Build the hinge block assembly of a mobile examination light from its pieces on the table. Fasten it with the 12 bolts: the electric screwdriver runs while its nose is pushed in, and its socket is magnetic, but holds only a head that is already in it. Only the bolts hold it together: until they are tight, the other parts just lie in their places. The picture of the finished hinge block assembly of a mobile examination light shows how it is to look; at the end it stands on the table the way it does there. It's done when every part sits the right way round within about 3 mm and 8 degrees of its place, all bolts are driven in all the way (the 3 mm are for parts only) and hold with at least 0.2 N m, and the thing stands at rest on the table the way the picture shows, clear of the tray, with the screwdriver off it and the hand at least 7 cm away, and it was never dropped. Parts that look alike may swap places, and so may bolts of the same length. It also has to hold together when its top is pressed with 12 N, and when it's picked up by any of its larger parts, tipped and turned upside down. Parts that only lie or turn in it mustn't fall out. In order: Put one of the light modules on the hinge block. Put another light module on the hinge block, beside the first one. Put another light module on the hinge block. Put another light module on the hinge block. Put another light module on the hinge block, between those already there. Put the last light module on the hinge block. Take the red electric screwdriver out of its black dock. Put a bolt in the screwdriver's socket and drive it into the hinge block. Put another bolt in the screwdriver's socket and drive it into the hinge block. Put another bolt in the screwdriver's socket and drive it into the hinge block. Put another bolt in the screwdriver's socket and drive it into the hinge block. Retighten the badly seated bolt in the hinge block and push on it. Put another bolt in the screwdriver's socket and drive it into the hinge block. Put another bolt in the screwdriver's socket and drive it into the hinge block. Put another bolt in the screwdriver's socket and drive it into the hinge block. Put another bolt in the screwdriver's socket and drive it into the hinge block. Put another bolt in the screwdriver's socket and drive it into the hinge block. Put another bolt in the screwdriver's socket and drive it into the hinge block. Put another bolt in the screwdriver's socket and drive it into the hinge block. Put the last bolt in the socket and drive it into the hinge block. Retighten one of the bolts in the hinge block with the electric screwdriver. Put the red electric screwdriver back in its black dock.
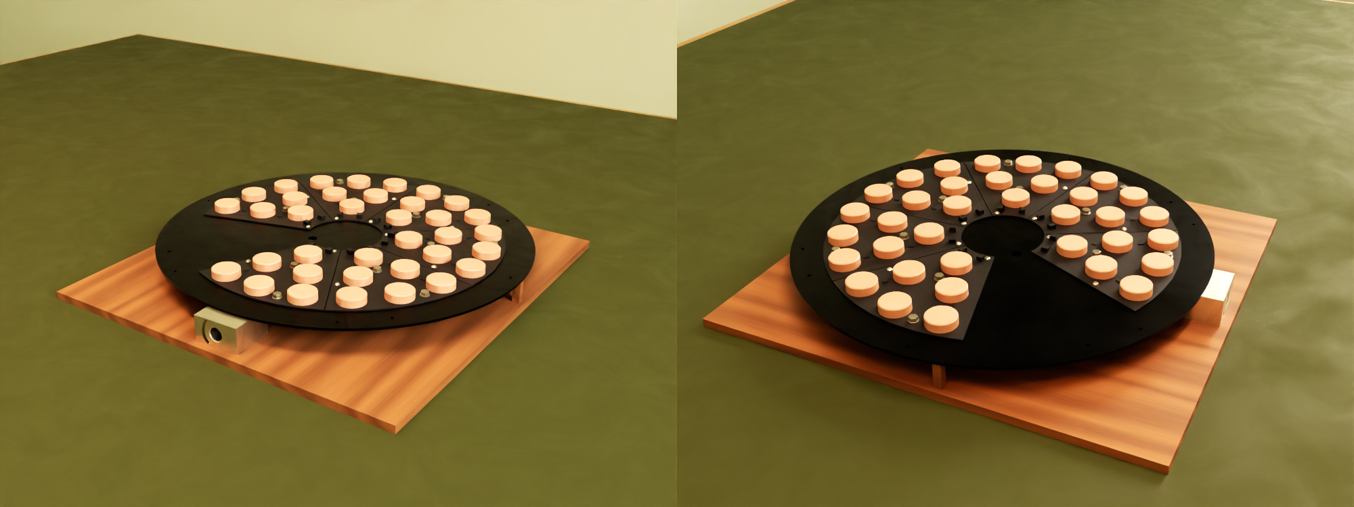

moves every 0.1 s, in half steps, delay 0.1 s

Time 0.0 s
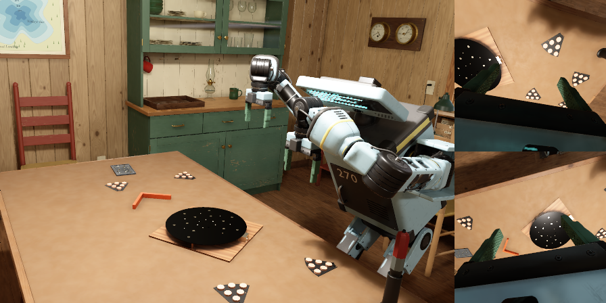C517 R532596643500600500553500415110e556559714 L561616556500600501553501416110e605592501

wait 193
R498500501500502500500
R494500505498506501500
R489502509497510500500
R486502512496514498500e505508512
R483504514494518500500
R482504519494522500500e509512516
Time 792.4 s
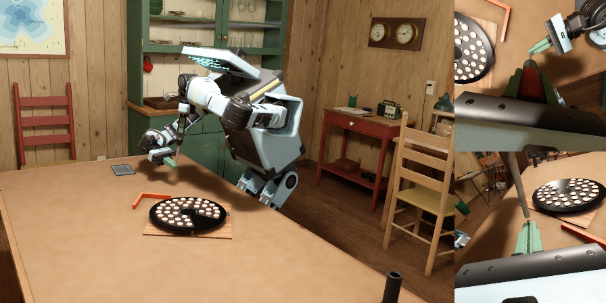C517 R450661686570528434432500427002e431653796 L455617681487599512497488599032e510583618

hold
L500498500500498500500
hold
hold
L503500500
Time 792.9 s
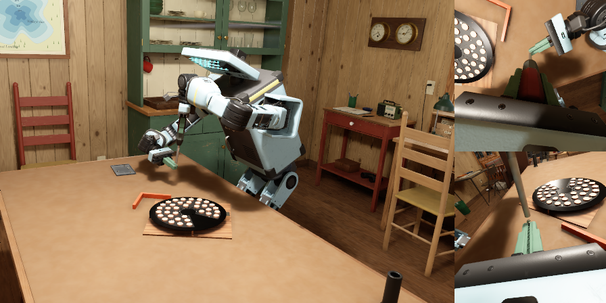C517 R450661686570528434432499427002e431653796 L455617681487599511496488599032e511583618

L504504499
L503506500
L503506500
L500504500
L500504500
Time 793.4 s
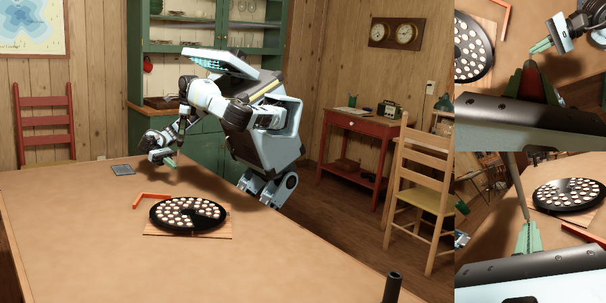C517 R450661686570528434432499427002e431653796 L456618681487599511496488599032e511584618

L498504501
L500498500
hold
hold
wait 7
L500500500
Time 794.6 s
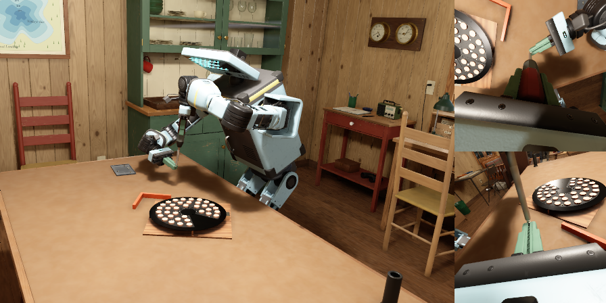C517 R450661686570528434432499427002e431653796 L455619681487599511496488599032e511584618

L497500500
L497500503
L495500504
L495500504
L495500504500508500500
L498500504497526503500
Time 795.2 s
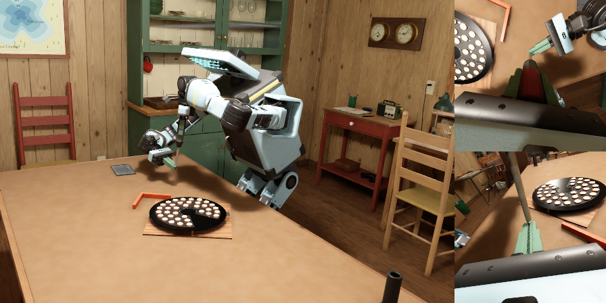C517 R450661686570529434432500427002e431653796 L454619681488599511497488599032e510584619

L500500500495542507500
L500498500494556508500
L500500500494564508500
L500500500492566509500
L500500500492566509500
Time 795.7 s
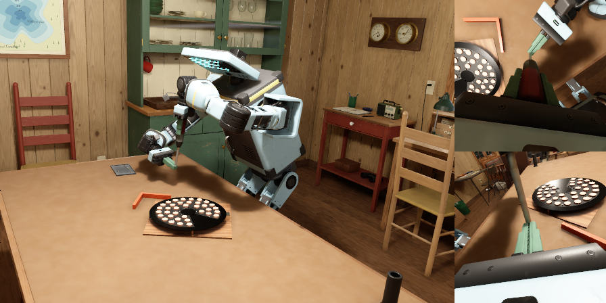C517 R450661686570529434432499427001e431652796 L454619681488599511544495590032e509587619

L500498500492566509500
L500498500492562507500
L500498500492556507500
L500500500495544507500
L502500499498522504500
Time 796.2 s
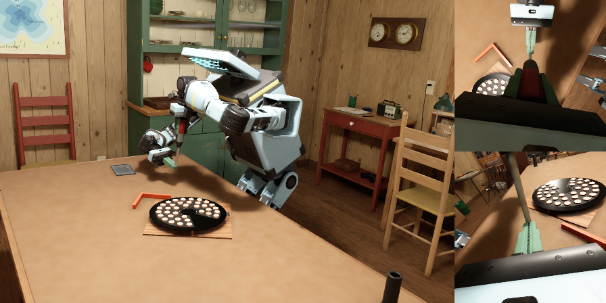C517 R450661686570528434432500427001e431653796 L454619681488599512586505551032e509589619

hold
hold
hold
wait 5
R500500500500500500515
R500500500500500500507
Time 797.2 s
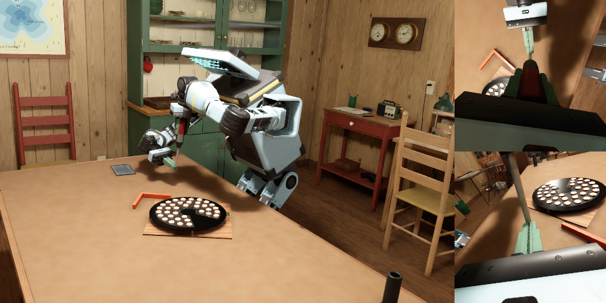C517 R450661686570529434432500427002e431652796 L455619681487598512589506546032e509589619

hold
hold
L501496502
L501490502
L502484499
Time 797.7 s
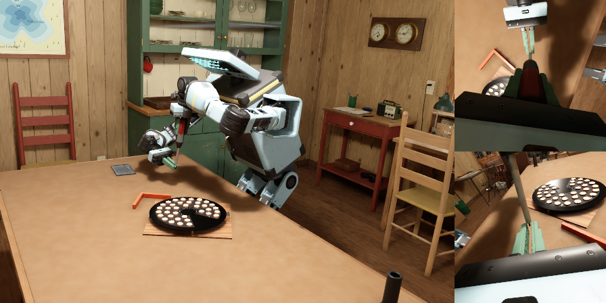C517 R450661686570529434432500427007e431653796 L455619681487598512588506546032e509589619

L503480497
R497500503500500503500 L503478497e503482500
R485502508499498511500 L502480499
R469506516498496523500 L500488494
R450510525496494535500 L500498484499496498500
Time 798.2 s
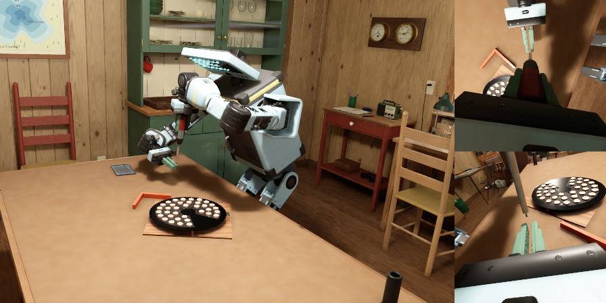C517 R448661687569532435433495426007e429651797 L455615681487598512589506546032e510586618

R435512532497490548500 L499504466500492497500
R419516541497484558500 L500508445499488496500
R410516546497480564500 L499512426498484494500
R406516547500476564500 L499516411498480494500
R405516549503474564500 L500516402498478494500
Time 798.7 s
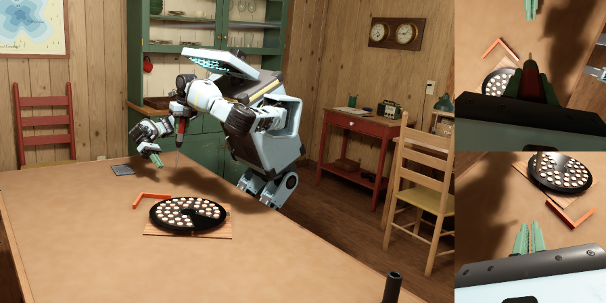C517 R427665698553562442455463419007e422639803 L455617666490599510583503556032e517588613

R405514549504472563500 L501516401498476494500
R404514552509468562500 L501516401498476494500
R403512550513466560500 L500516399498476494500
R403512550514464559500 L500518399496478493500e529500488
R405512549516462555500 L500518399495478494500
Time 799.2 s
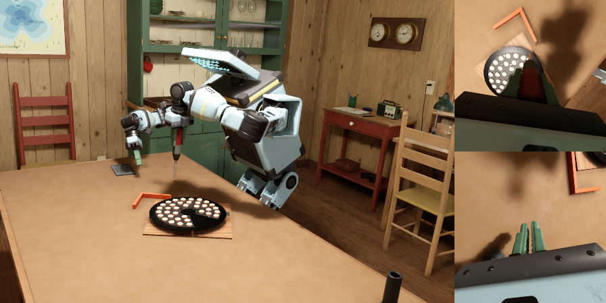C517 R400669712522589460506457410007e416628805 L455623639494600506568500573032e527590608

R404512552519462552500 L500516399496476495500
R407510549522462550500 L500516399496476495500
R416514544524466546500 L499520408496480495500
R431524536522472537500 L500524421496482495500
R451534526514478525500 L498528440497486497500
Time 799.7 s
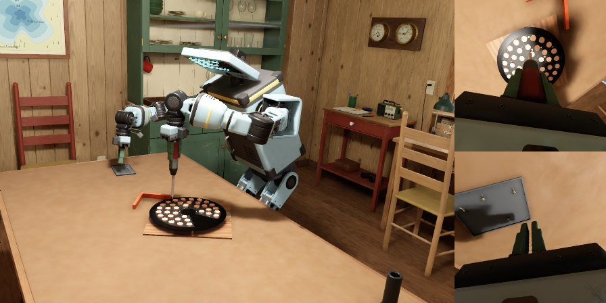C517 R375673725488597481551489415007e414622806 L454629612499600502552499586032e530592607

R472538517508488515500 L498530462497490500500
R488534511504496507500 L499526480497494500500
R497522503503498503500 L499518493
R500512500 L500510500
R502506499
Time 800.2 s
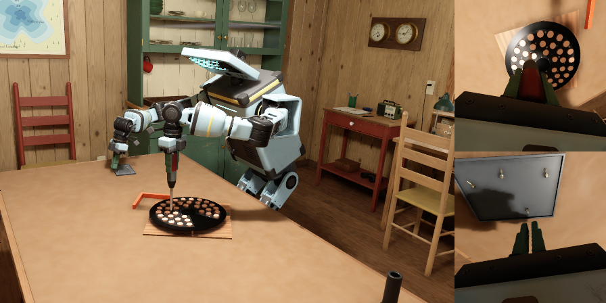C517 R370681728480597486559500419007e415624806 L454636604500600500546500589032e530595607

hold
hold
hold
L500498500
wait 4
L500500503
L500504503
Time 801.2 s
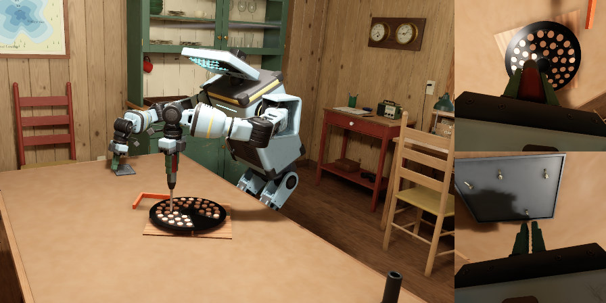C517 R370681728480597486559500419007e415624806 L454636604500600500546500589032e530595607

L500506503500502500500
L501506502
L501506502
L500506500
L498506501
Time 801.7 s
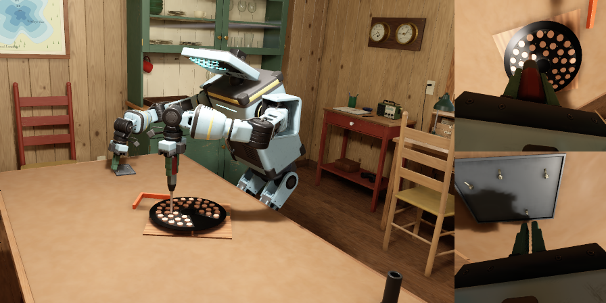C517 R370681728480597486559500419007e415624806 L454639604500600500547500588032e530596607

L500506503
L501506502
L500504500
L500498500
hold
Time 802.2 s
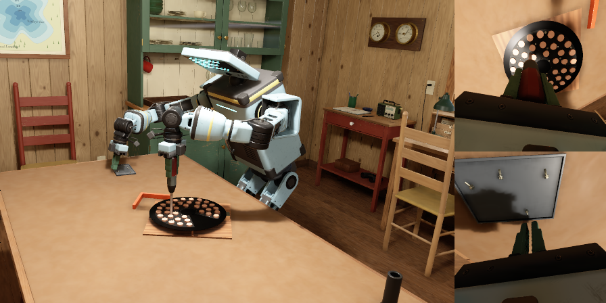C517 R370681728480597486559500419007e415624806 L454640605500600500547500588032e530596607

hold
hold
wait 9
R500500500497500503500
R500502500495500507500 L500502500
R501504502492500512500 L500504500
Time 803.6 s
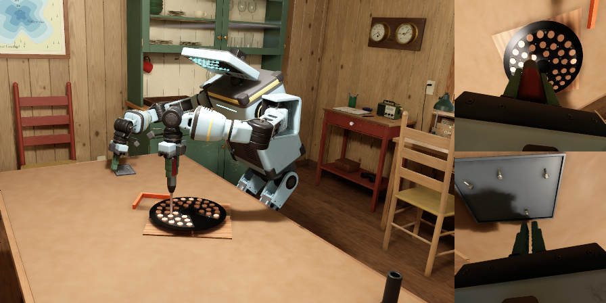C517 R370681728479596484559500419007e415625807 L454640605500600500547500588032e530596607

R501504502488500516500 L500508500
R501502502486500520500 L500512500
R501502502484500522500
R501504502485500519500 L500510500
R501504502488500516500
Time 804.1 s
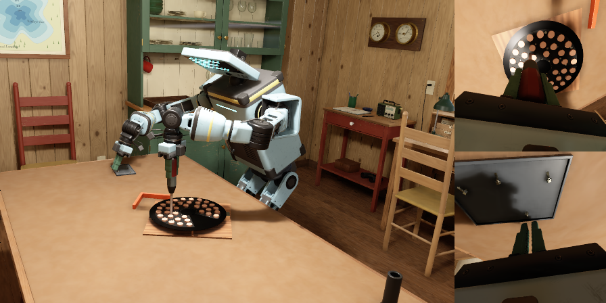C517 R370682729463589473559500419007e418627816 L454640605500600500547500588032e530597607

R503504503491500511500
R505506503
R505508503
R504508502
R503506503 L500510500
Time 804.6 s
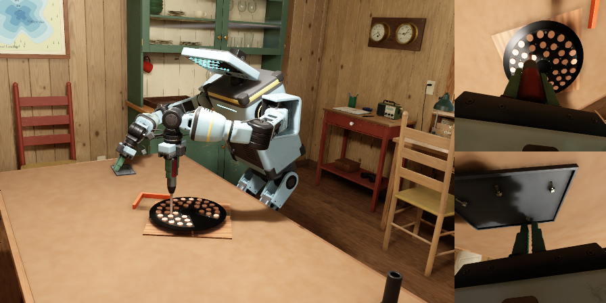C517 R372684730457585468559499419007e420628820 L454641605500600500547500588032e530597607

R503506503
hold
hold
hold
R500500500501500502503
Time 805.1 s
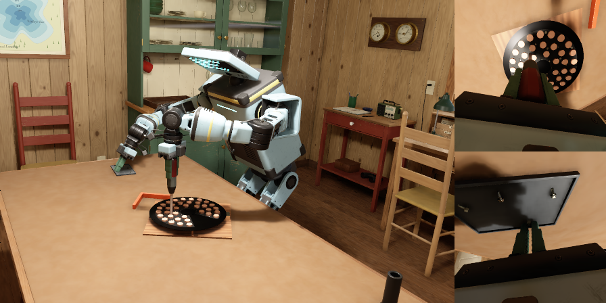C517 R372684730457585468559499419007e420628820 L454641605500600500547500588032e530597607

R500500500501500502503 L500510500
hold
R499500498500500500496
hold
hold
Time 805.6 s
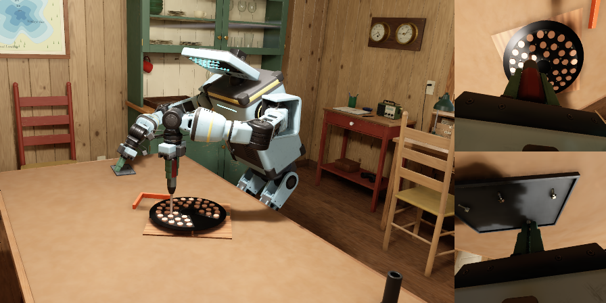C517 R372684730457585469559500419003e420628820 L454641605500600500547500588032e530597607

hold
hold
hold
L500510500
R500500500500500500495
